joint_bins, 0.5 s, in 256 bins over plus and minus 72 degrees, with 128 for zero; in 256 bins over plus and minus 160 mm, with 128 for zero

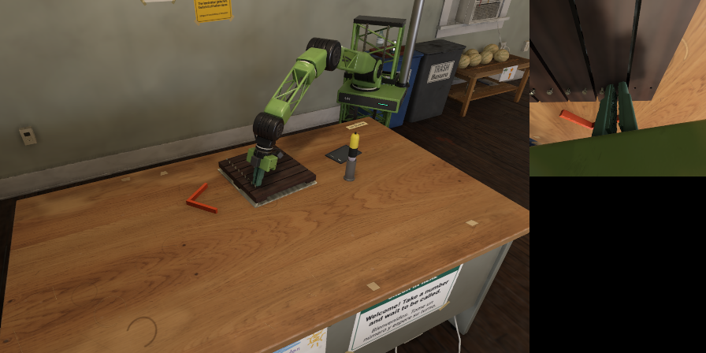R joints 6 66 49 -6 51 13, 1197 -137 46, 24 -10 -97, 27 96 -4, 6. Torso joints 569. Base. Camera 2226 418 876, -74 -37 -56, -44 90 -1

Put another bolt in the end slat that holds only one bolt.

128 128 128 128 127 128 0 128 128 128 128
